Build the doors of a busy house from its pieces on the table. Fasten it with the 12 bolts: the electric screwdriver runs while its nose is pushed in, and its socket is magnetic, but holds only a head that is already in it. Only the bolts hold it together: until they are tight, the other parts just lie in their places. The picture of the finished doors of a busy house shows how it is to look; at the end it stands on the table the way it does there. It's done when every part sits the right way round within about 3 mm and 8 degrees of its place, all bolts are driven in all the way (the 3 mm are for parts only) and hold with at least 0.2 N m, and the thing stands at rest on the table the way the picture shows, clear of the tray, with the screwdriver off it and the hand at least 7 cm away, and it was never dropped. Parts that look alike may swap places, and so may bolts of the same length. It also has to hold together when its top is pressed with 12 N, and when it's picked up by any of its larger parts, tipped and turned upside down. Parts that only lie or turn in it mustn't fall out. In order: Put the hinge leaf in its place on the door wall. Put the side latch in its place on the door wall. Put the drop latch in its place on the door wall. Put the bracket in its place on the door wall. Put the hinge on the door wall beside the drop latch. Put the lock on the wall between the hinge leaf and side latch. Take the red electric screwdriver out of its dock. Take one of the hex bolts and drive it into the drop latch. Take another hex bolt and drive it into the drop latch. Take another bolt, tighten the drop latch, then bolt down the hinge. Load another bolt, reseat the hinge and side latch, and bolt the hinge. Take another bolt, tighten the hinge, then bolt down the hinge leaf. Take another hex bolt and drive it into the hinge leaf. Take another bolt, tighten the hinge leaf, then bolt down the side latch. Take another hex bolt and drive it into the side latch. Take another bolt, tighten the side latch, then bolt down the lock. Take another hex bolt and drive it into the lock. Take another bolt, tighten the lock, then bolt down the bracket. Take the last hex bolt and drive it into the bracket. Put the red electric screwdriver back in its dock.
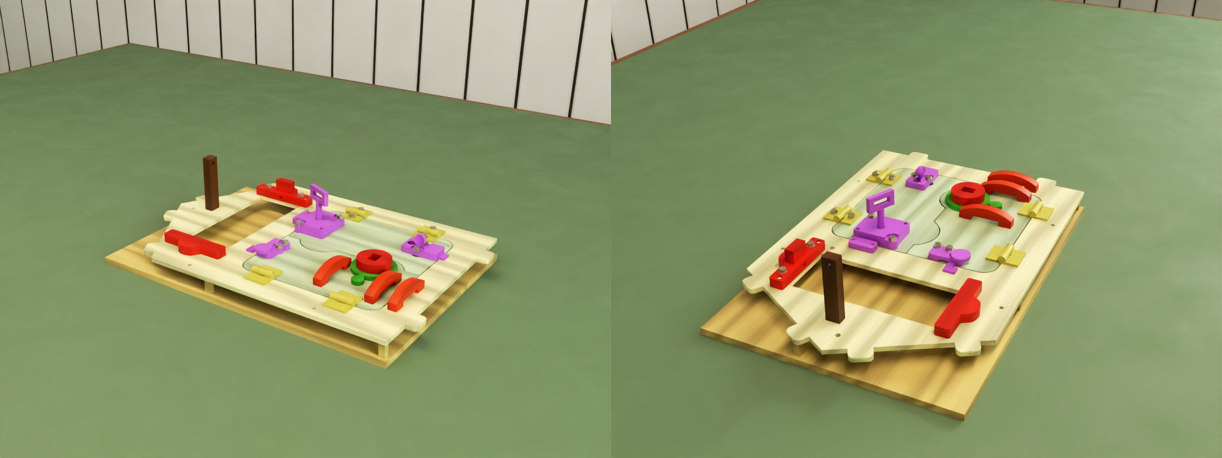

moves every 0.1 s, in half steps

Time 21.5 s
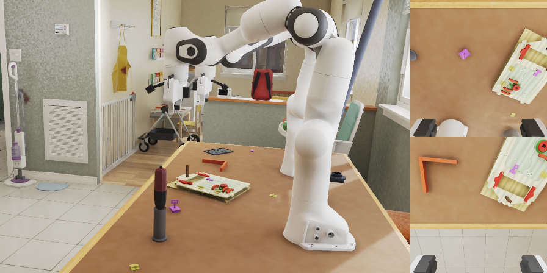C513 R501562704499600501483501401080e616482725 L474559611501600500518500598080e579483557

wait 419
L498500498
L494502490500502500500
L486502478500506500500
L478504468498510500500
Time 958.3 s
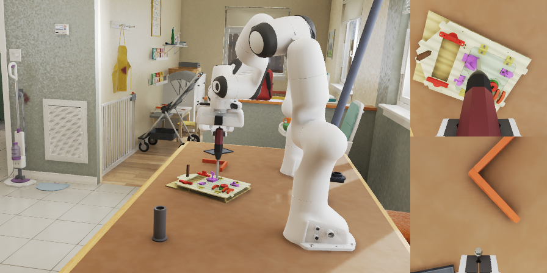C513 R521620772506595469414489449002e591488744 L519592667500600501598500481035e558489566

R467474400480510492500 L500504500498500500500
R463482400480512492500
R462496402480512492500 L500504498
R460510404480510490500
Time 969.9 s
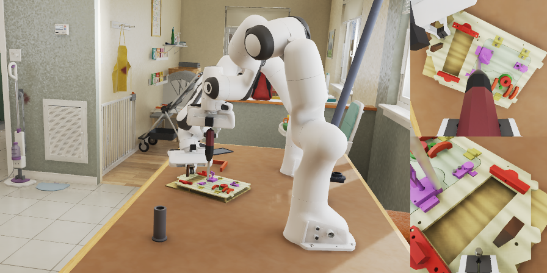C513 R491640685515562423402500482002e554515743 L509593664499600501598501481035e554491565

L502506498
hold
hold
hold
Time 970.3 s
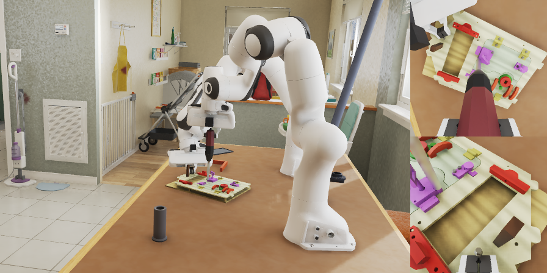C513 R491640685515562423402500482002e554515743 L509593664499600501598501482035e554491565

hold
hold
L500506500
L498506500
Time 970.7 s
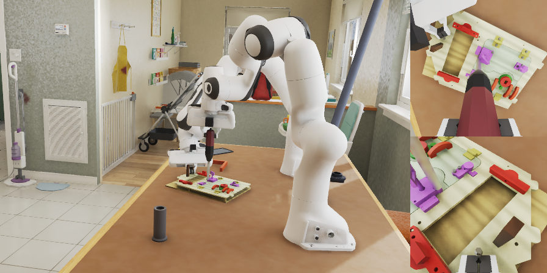C513 R491640685515562423402500482002e554515743 L509593664499600501598501482035e553491565

hold
L502506498
hold
hold
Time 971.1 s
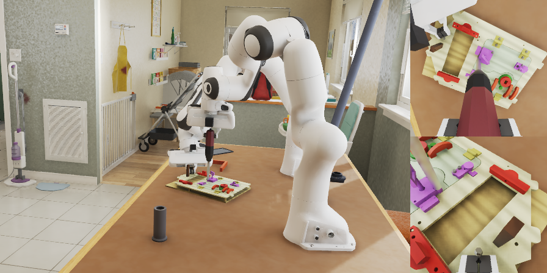C513 R491640685515562423402500482002e554515743 L509593664499600501598501482035e553491565

hold
hold
hold
hold
L500504500
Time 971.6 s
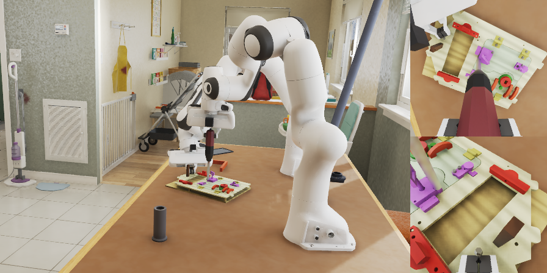C513 R491640685515562423402500482002e554515743 L509593664499600501598501482035e553491565

L500498500
L500494502
L502492502
L500490500
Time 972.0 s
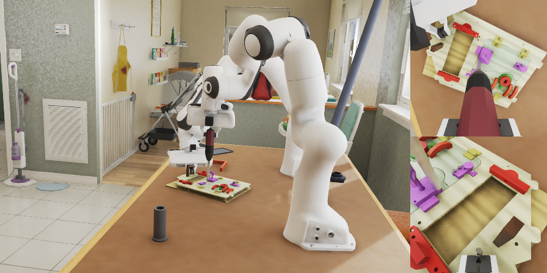C513 R491640685515562423402500482002e554515743 L509592664499600501598501481035e554491566

L500484500
L500484500
hold
hold
hold
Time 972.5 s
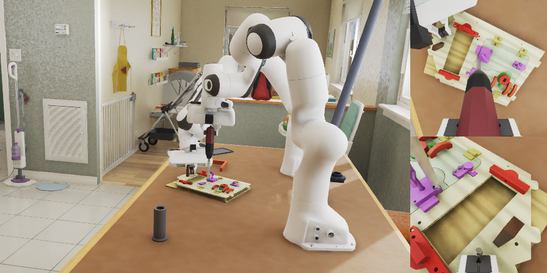C513 R491640685515562423402500482002e554515743 L509590664500600501598500482035e555490565

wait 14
L500496500
R502504502 L500486500
R502498504 L498472500e510494494
R500488508 L498468500
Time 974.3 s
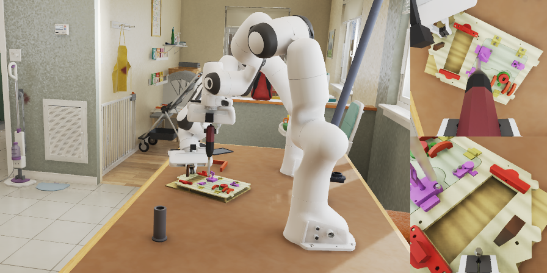C513 R492640685514562423402500482002e554515743 L509588664500600501598500481035e556489565

R496478510 L498472498
R494466518 L500478500
R498456526 L498482502
R504450532484500498500 L496480510
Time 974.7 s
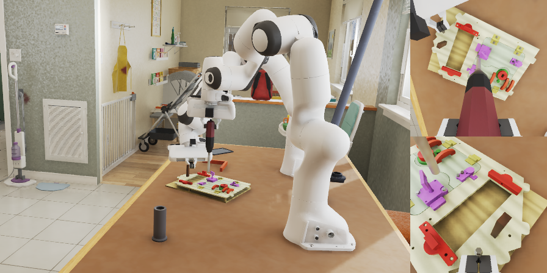C513 R491633689514563423402500482002e558510743 L509583664500600501598500481035e559488564

R514452532466500494500 L494476522
R518458534456500492500 L488466538
R516458532456498492500 L482456552
R516464530460498492500 L478444564
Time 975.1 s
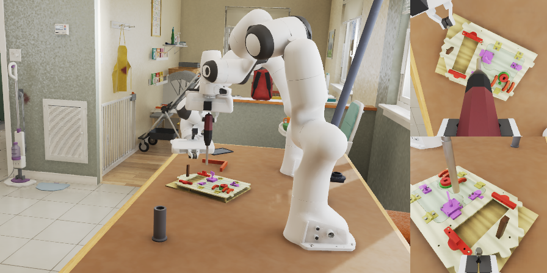C513 R494623695517540410402500482002e561510753 L506576672500600500598500482035e553491566

R514470526466500492500 L474438572
R512476520472500494500 L472440574
R510482518476500496500 L476450572
R508486514480500496500 L480460562
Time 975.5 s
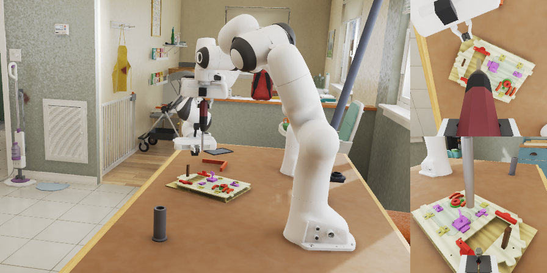C513 R497618700518521404402500482002e561513760 L501565685500600500598500482035e543499575

R504490512486500496500 L482466554
R502492508490498498500 L486476546
R502494508492500500500 L492486540
R502498506494500500500 L494492534
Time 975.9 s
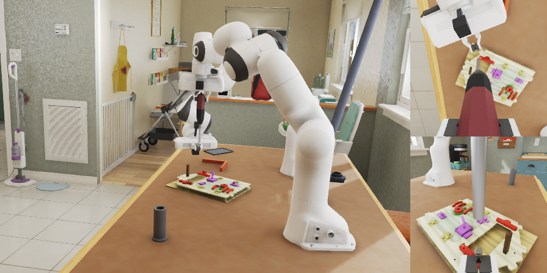C513 R498616702518511402402500482002e561515762 L498559697500600500598500481035e540506585

L496494530
L498498522
L500500516
L500498510
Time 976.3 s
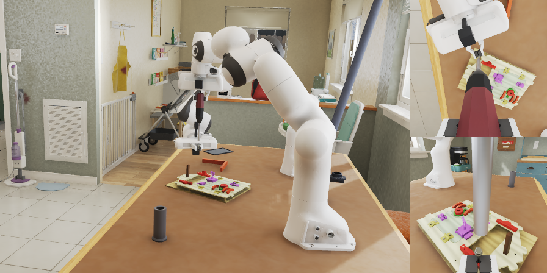C513 R498616702519510402402500481002e561516763 L497559702500600500598500482035e539510590

hold
hold
hold
hold
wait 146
